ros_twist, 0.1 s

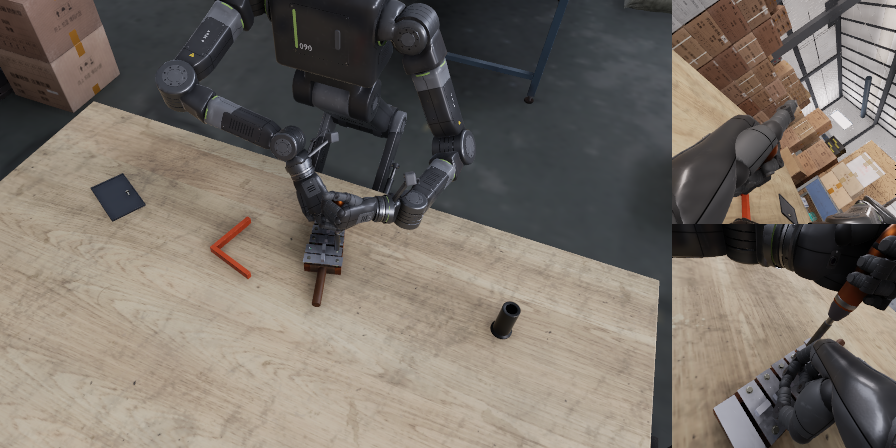R 373 160 54, -18 18 -97, 69 72 0, 0, tips 18 40 105, 20 50 107, 7 45 64, -10 42 57, -22 41 52. L 451 161 226, -8 -98 17, -99 6 -11, 0, tips 69 -94 79, 22 -33 69, 5 -29 61, -12 -28 58, -29 -50 72. Base. Camera 1167 517 1083, -58 -25 -77, -40 91 1

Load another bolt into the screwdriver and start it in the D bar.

right_twist: {linear: {x: 0.000, y: 0.000, z: 0.000}, angular: {x: 0.00, y: 0.00, z: 0.00}}
right_gripper: {position: 0.000}
right_thumb: {thumb_x: 0.000, thumb_y: 0.000, thumb_z: 0.000}
right_index: {index_x: 0.000, index_y: 0.000, index_z: 0.000}
right_middle: {middle_x: 0.000, middle_y: 0.000, middle_z: 0.000}
right_ring: {ring_x: 0.000, ring_y: 0.000, ring_z: 0.000}
right_little: {little_x: 0.000, little_y: 0.000, little_z: 0.000}
left_twist: {linear: {x: -0.010, y: 0.009, z: -0.010}, angular: {x: 0.00, y: 0.00, z: 0.00}}
left_gripper: {position: 0.000}
left_thumb: {thumb_x: 0.000, thumb_y: 0.000, thumb_z: 0.000}
left_index: {index_x: 0.000, index_y: 0.000, index_z: 0.000}
left_middle: {middle_x: 0.000, middle_y: 0.000, middle_z: 0.000}
left_ring: {ring_x: 0.000, ring_y: 0.000, ring_z: 0.000}
left_little: {little_x: 0.000, little_y: 0.000, little_z: 0.000}
cmd_vel: {linear: {x: 0.000, y: 0.000}, angular: {z: 0.00}}
